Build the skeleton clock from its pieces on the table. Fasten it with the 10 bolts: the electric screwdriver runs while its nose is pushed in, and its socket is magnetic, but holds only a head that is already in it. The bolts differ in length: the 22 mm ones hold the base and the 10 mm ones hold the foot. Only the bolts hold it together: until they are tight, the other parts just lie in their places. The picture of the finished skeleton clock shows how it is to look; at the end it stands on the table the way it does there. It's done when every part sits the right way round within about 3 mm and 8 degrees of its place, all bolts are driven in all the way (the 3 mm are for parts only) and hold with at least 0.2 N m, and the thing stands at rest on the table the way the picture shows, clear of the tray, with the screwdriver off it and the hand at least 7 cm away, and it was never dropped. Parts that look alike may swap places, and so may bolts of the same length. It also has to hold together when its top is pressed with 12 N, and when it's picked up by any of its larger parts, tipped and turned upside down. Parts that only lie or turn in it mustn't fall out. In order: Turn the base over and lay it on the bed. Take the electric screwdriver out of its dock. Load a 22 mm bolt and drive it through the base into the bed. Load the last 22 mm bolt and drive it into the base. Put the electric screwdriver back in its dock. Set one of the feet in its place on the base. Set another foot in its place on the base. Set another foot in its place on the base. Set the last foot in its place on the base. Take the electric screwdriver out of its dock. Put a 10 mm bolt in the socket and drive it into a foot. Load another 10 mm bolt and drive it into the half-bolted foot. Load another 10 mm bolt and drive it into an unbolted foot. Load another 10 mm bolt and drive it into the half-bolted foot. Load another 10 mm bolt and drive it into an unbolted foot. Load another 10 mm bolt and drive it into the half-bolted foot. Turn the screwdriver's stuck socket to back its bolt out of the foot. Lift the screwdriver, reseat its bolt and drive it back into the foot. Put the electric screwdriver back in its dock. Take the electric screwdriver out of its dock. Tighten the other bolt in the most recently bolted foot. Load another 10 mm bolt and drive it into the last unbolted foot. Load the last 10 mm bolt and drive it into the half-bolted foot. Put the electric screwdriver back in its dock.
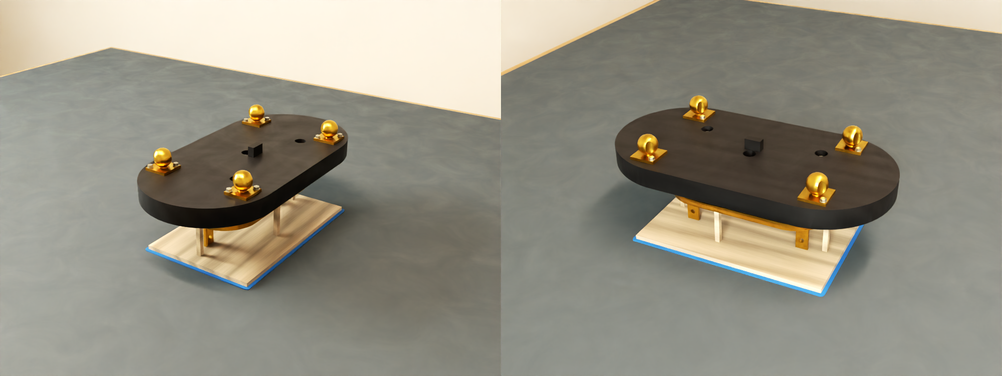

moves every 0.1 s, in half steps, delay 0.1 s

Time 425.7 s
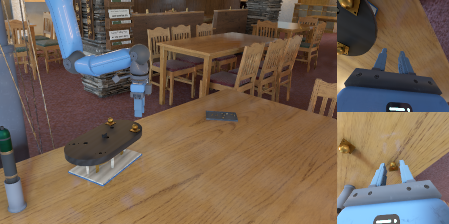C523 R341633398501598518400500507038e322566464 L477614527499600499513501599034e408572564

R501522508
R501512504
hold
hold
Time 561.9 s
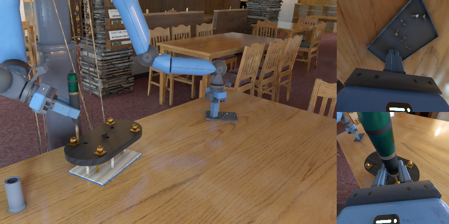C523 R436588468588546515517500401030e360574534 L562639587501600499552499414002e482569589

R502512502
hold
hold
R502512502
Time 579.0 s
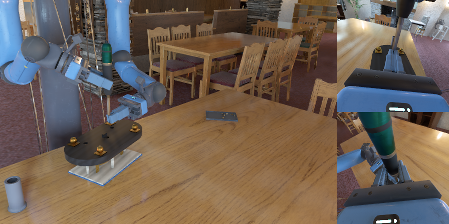C523 R459569480587546515518499402030e362574528 L456598479437515424423499564002e451574589

hold
hold
R498502502
R498498502
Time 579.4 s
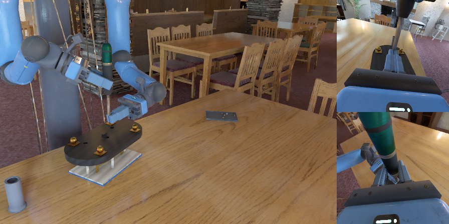C523 R459569480587546515517499402030e362574528 L456598479437515424423499564002e451574589

R500496502
R500498502
hold
hold
hold
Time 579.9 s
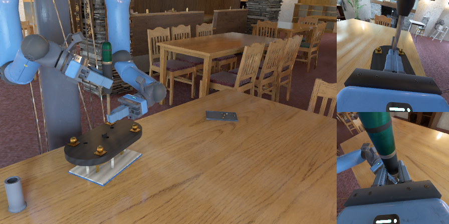C523 R459568480587546515517499402030e363574528 L456598479437515424423500564001e451574589

hold
hold
hold
hold
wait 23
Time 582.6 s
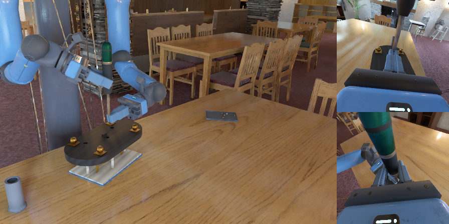C523 R459568480587546515517499402030e363574528 L456598479437515424423499564001e451574589

hold
hold
hold
hold
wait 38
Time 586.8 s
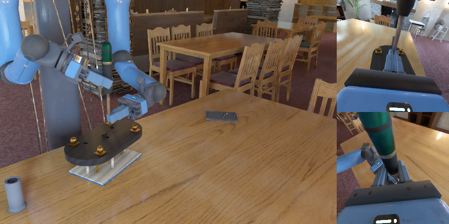C523 R459568480587546515517499402030e363574528 L456598479437515424423499564001e451574589

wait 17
L500498500500500500514
L500498500500500500510
R500498500
L508498513
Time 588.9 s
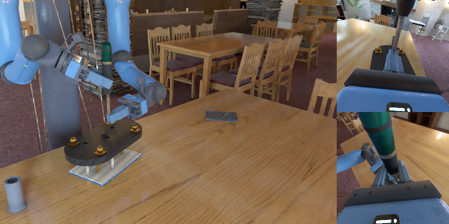C523 R459568480587546515517499402030e363574528 L456598479436515424423500564003e451574589

R500496500 L518498528
L530502540504498499500
L541502544510496498500
L556506548518494497500
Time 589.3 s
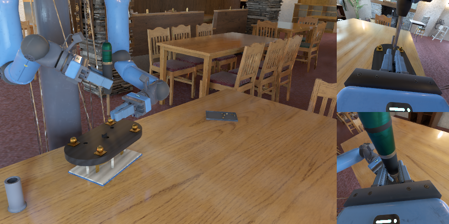C523 R459568480587547516517500402030e363574527 L460597484437516424423499564011e450574591

L571510552527492494500
L576514557531490493500
R498498498 L572514562534488495500
R483500493 L573516566533488493500
